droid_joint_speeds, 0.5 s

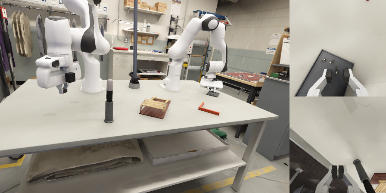R joints -30 12 14 129 -4 39 -66, 577 -506 171, 0 1 -100, -80 60 1, 3. L joints -35 25 -37 149 79 62 11, 247 659 36, 63 -33 -70, -46 -89 0, 22. Camera 1292 -425 406, -87 36 -33, 35 93 10

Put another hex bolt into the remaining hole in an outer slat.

[0.00, 0.00, 0.00, 0.00, 0.00, 0.00, 0.00, 0.92, -0.01, 0.04, 0.02, -0.02, 0.02, 0.01, -0.02, 0.87]
